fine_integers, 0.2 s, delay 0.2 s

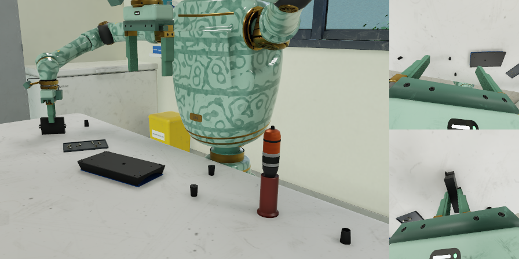R 434 -529 59, 0 0 -100, -53 -85 0, 17. L 521 266 321, -1 0 -100, 0 -100 0, 110. Base. Camera 967 913 395, -64 -72 -25, -75 66 0
43413,-52879,5930,30173,-8675,56,1730,52060,26583,32082,31395,37,-79,11000,0,0,0

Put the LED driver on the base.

43393,-52759,6738,30211,-8543,48,20,50331,25543,31501,30455,1561,-272,6008,1,4,-1
